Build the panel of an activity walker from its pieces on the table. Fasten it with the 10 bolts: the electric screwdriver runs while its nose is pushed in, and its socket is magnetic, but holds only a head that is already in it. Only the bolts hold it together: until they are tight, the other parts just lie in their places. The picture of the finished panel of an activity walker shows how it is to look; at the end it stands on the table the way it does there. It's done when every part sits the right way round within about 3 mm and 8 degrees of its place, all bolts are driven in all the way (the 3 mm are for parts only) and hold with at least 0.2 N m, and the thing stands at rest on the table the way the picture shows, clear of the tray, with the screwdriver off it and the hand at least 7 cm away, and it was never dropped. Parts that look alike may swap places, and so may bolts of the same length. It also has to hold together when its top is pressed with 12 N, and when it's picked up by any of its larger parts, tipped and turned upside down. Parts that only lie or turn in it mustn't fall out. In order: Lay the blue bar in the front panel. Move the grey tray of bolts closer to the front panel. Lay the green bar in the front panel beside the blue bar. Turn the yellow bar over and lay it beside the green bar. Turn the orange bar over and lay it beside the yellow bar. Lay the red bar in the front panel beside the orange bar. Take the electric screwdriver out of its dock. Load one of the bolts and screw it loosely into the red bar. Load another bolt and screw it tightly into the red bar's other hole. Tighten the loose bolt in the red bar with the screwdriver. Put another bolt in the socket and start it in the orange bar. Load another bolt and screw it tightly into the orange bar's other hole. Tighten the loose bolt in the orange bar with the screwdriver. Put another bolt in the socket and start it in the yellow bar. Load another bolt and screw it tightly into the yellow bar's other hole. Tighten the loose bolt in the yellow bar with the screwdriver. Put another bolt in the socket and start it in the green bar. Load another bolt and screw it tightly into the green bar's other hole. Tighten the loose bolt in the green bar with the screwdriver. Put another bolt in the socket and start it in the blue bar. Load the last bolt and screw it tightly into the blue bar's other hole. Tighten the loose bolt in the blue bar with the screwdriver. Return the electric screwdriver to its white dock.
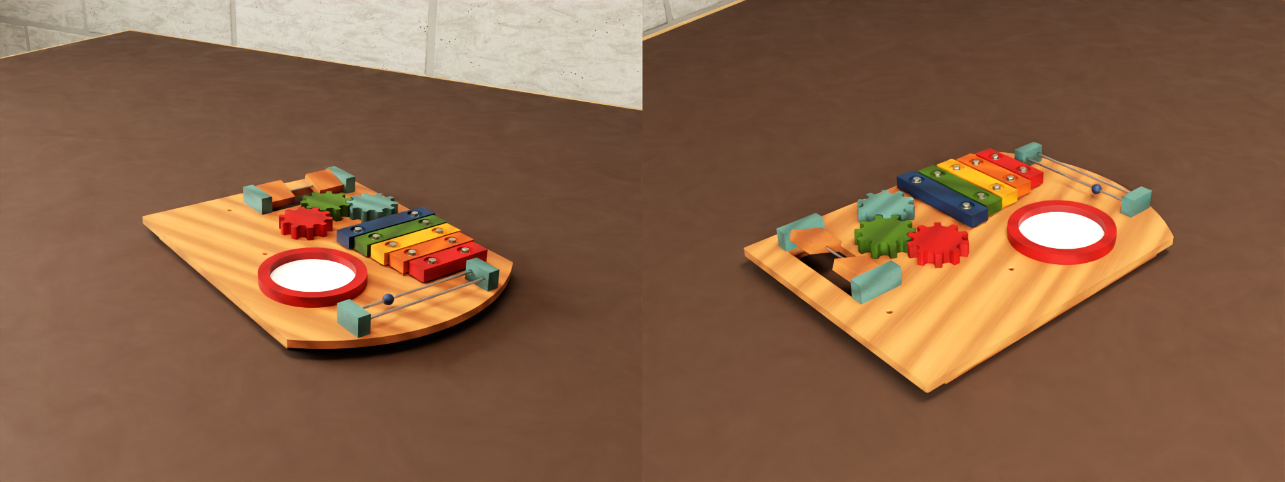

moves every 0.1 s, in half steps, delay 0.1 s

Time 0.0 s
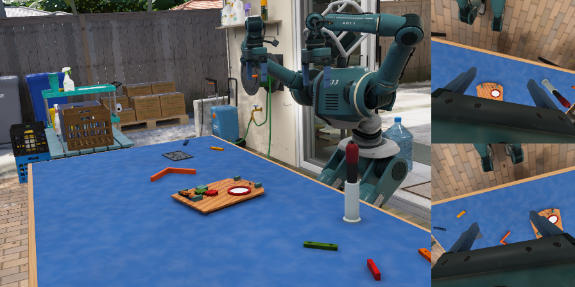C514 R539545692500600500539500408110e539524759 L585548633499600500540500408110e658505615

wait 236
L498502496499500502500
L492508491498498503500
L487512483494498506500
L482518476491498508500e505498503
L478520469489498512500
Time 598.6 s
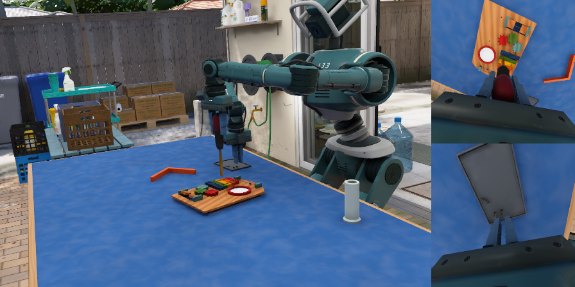C514 R515625675500600500590500543007e511542744 L499579607501600501431500573035e562534568

R495506509500500500495
R495506509
R496506507
R496506507
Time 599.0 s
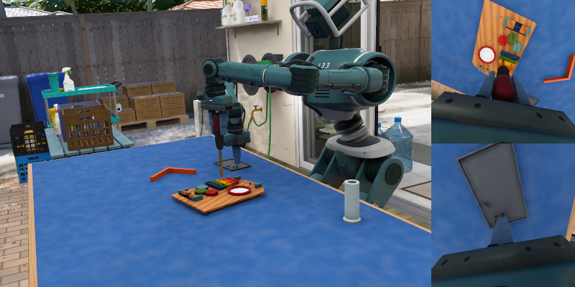C514 R514627676500600500590500543000e511543746 L499579607501600501431500573035e562534568

R498506508
R499508506
R501510503
R500508500
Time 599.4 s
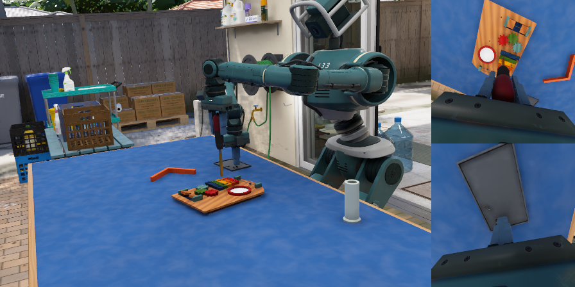C514 R513628678500600500590500543000e512543747 L499579607501600501431500573035e562534568

R501506498
R501504498
R500500500
hold
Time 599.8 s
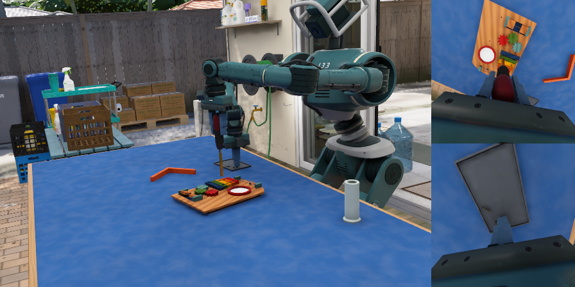C514 R513629677500600500590500543000e512544746 L499579607501600501431500573035e562534568

hold
hold
hold
hold
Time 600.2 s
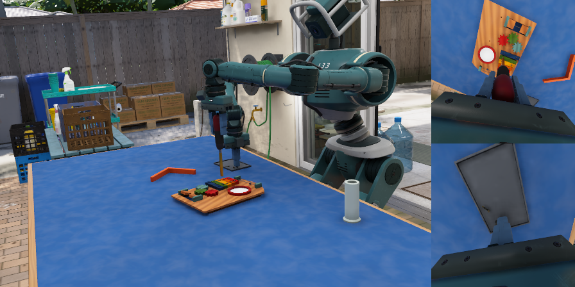C514 R513629677500600500590500543000e512544746 L499579607501600501431500573035e562534568

hold
R503500499
R503502499
R504502500
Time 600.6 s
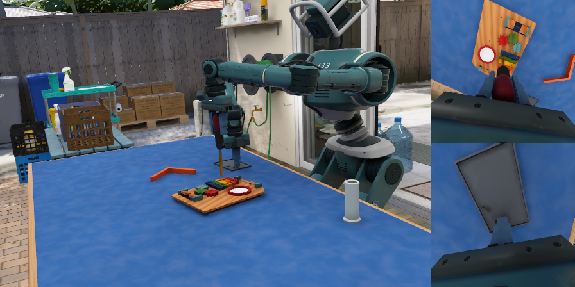C514 R514629677500600500590500543000e512544746 L499579607501600501431500573035e562534568

R506502501
R508502502
R506502501
R504502500
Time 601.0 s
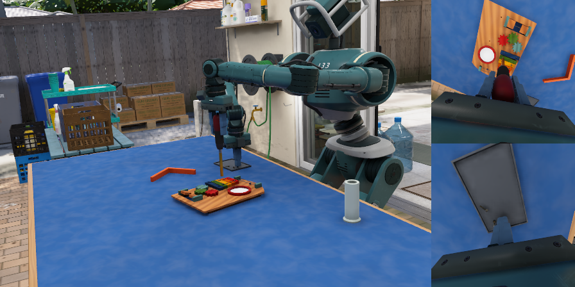C514 R515629678500600500590500543000e512544747 L499579607501600501431500573035e562534568

hold
R502496501
R503490499500500500514
R504482493500500500508
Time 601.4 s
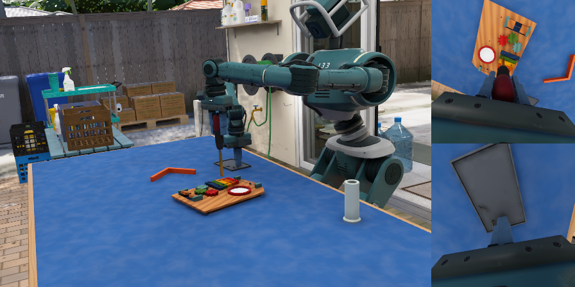C514 R515629678500600500590500543000e512544747 L499579607501600501431500573035e562534568

R507478483500500500510
R507482479
R508490482
hold
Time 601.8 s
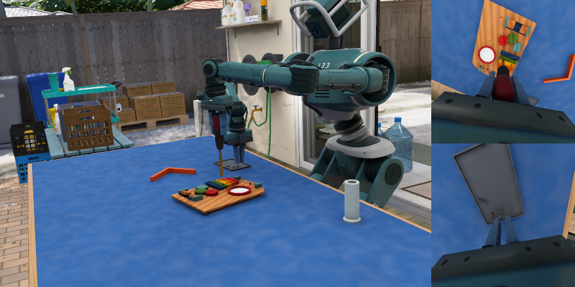C514 R516625674500600500590500543011e511543745 L499579607501600501431500573035e562534568

R502498497
hold
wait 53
R500500500500500500503
R498502503
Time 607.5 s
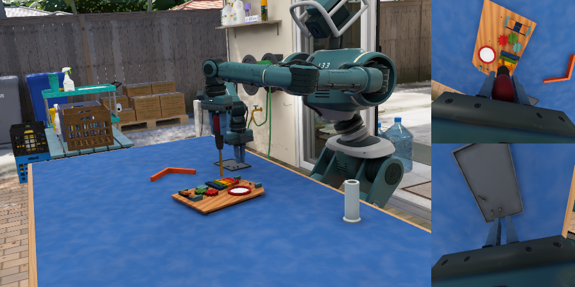C514 R517624674500600500590500543012e511543744 L499579607501600501431500573035e562534568

R493504508500500500494
R492506509
R493506508500500500493
R495506509
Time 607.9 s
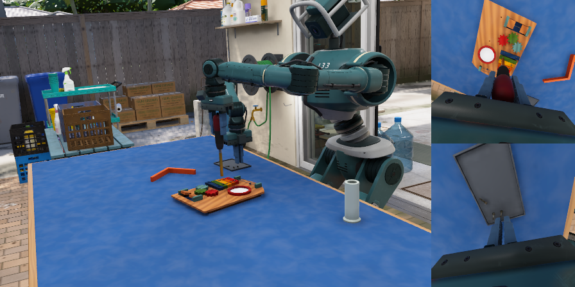C514 R516625675500600500590500543004e511543745 L499579607501600501431500573035e562534568

R495504509500500500495
R495504509
R493504508
R494506506
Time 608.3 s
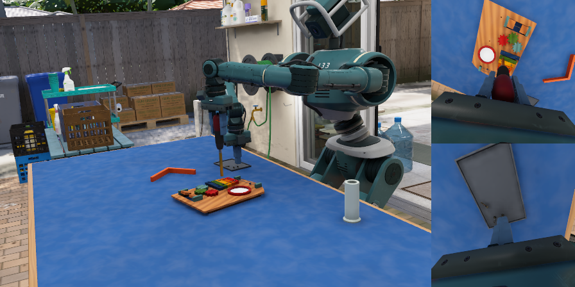C514 R515626677500600500590500543000e512543746 L499579607501600501431500573035e562534568

R495506504
R498508503
R499508502
R502508501
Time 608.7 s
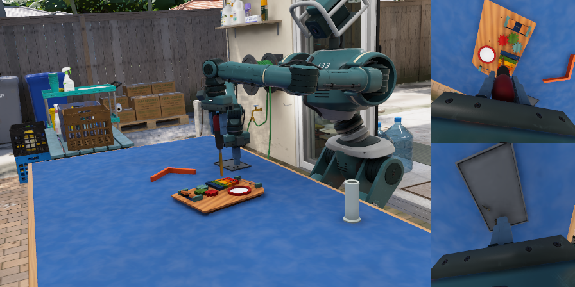C514 R514628678500600500590500543000e512544747 L499579607501600501431500573035e562534568

R503506499
R503506499
R500506500
R500500500
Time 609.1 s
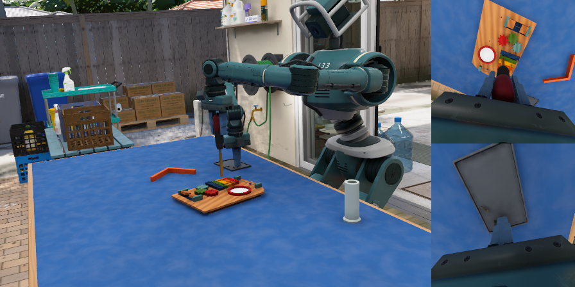C514 R514629677500600500590500543000e512545747 L499579607501600501431500573035e562534568

hold
hold
hold
hold
